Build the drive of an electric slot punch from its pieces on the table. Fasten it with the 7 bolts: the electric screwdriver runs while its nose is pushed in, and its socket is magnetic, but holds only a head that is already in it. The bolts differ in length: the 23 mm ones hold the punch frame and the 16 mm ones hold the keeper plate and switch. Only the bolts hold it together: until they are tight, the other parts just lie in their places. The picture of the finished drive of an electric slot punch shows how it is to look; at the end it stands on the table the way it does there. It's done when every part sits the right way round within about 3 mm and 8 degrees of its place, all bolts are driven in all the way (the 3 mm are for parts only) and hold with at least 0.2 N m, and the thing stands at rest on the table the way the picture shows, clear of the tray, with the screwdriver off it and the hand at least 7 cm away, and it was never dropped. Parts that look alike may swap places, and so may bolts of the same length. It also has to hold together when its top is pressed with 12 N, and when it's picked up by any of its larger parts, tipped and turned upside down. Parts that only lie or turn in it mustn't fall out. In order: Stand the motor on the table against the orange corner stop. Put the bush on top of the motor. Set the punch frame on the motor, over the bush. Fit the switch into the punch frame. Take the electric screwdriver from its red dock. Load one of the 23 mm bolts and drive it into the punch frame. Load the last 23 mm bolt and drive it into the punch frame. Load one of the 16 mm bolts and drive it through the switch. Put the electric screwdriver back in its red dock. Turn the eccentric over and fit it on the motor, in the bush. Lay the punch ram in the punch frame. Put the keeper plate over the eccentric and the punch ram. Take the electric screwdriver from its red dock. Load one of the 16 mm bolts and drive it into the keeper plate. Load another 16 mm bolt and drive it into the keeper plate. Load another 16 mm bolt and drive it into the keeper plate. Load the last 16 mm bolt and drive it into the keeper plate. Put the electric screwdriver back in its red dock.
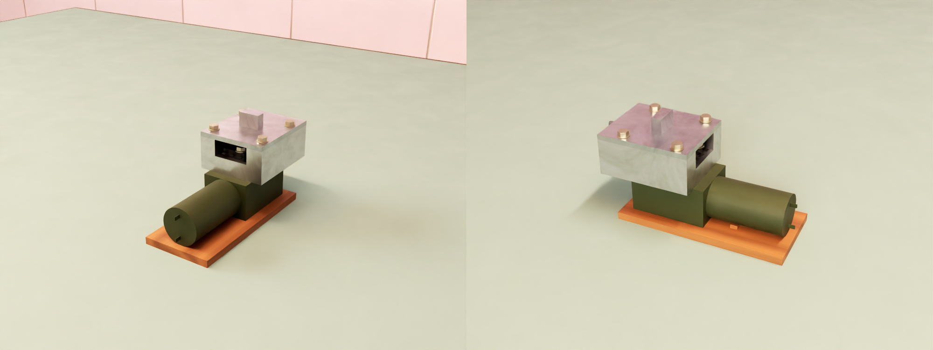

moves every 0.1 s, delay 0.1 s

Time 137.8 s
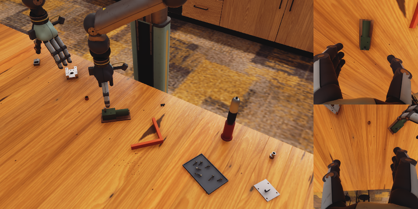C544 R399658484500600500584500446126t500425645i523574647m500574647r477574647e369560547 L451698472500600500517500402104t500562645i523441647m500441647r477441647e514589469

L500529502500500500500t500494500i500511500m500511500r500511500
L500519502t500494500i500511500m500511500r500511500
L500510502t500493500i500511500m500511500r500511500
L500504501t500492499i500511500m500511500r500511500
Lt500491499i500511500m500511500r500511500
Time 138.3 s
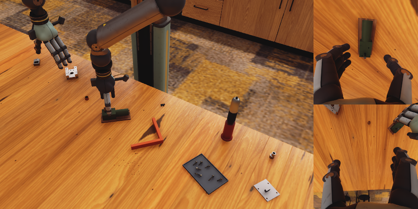C544 R399658484500600500584500446126t500425645i523574647m500574647r477574647e369560547 L451708472500600500517500402079t500554646i523457647m500457647r477457647e512595470

Lt500490500i500505500m500505500r500505500
Lt500490500i500504500m500504500r500504500
Lt500490500
Lt500501500i500501500m500501500r500501500
Lt500495499i500505499m500505499r500505499
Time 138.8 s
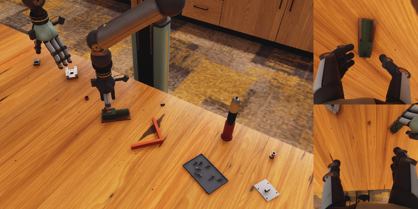C544 R399658484500600500584500446126t500425645i523574647m500574647r477574647e369560547 L451708472500600500517500402061t500542645i523464647m500464647r477464647e512595470

Lt500486498i500509499m500509499r500509499
Lt500476496i500513498m500513498r500513498
Lt500478495
Lt500504501i500494501m500494501r500494501
hold
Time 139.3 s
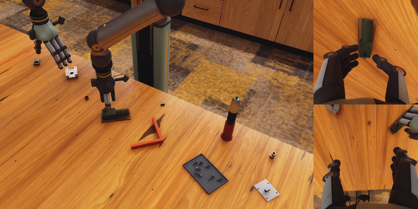C544 R399658484500600500584500446126t500425645i523574647m500574647r477574647e369560547 L451708472500600500517500402031t500523642i523475645m500475645r477475645e512595470

hold
hold
hold
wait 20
L500501501
L500503502
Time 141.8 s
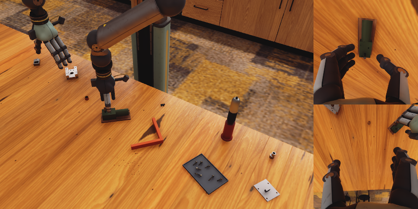C544 R399658484500600500584500446126t500425645i523574647m500574647r477574647e369560547 L451708472500600500517500402054t500537645i523465647m500465647r477465647e512595470

L499506502
L499509501
L500511501
L500511502
L500511503
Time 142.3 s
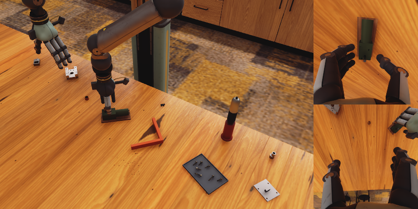C544 R399658484500600500584500446126t500425645i523574647m500574647r477574647e369560547 L451713472500600500518500402054t500537645i523465647m500465647r477465647e511598471

L500510502
L499510502
L499510501
L500508501
L500504501
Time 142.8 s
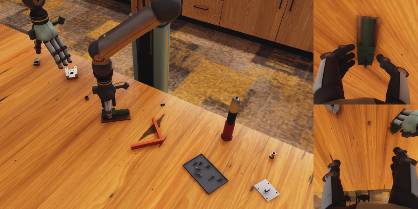C544 R399658484500600500584500446126t500425645i523574647m500574647r477574647e369560547 L451719472500600500518500402054t500537645i523465647m500465647r477465647e509602472

L500501501
hold
Lt500499500i500502500m500502500r500502500
Lt500495500i500505500m500505500r500505500
Lt500492500i500509500m500509500r500509500
Lt500489500i500511500m500511500r500511500
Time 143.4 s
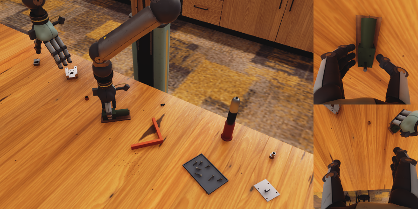C544 R399658484500600500584500446126t500425645i523574647m500574647r477574647e369560547 L451720472500600500517500402047t500534645i523469647m500469647r477469647e509602473

Lt500498500i500502500m500502500r500502500
Lt500490498i500505499m500505499r500505499
Lt500483494i500509497m500509497r500509497
Lt500475491i500513496m500513496r500513496
hold
Li500514496m500514496r500513496
Lt500477492
hold
Lr500513497
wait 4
